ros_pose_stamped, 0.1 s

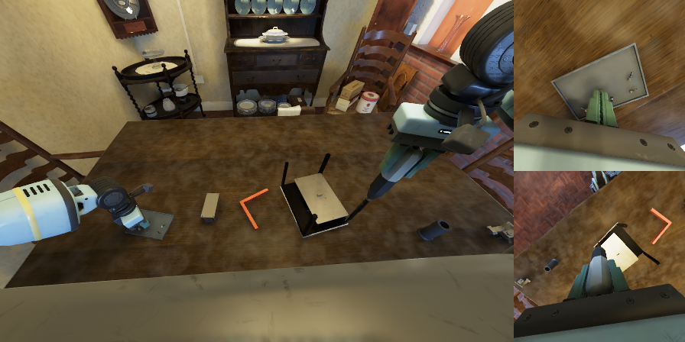R 350 -301 372, -1 -1 -100, 36 93 -1, 33. L 427 391 23, 0 0 -100, -78 -63 0, 2. Base. Camera 143 -5 632, 64 -4 -77, -6 -100 0
right_pose: {position: {x: 0.3502, y: -0.3009, z: 0.3721}, orientation: {x: -0.181, y: -0.983, z: 0.003, w: 0.002}}
right_gripper: {position: 0.0328}
left_pose: {position: {x: 0.4269, y: 0.3912, z: 0.0230}, orientation: {x: -0.902, y: 0.432, z: 0.001, w: 0.000}}
left_gripper: {position: 0.0018}
base: {forward: 0.0000, left: 0.0000, turn_left: 0.000}

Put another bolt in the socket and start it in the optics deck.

right_pose: {position: {x: 0.3498, y: -0.3008, z: 0.3735}, orientation: {x: -0.181, y: -0.983, z: 0.003, w: 0.002}}
right_gripper: {position: 0.0223}
left_pose: {position: {x: 0.4259, y: 0.3912, z: 0.0390}, orientation: {x: -0.902, y: 0.432, z: 0.002, w: 0.000}}
left_gripper: {position: 0.0000}
base: {forward: 0.0000, left: -0.0002, turn_left: 0.000}
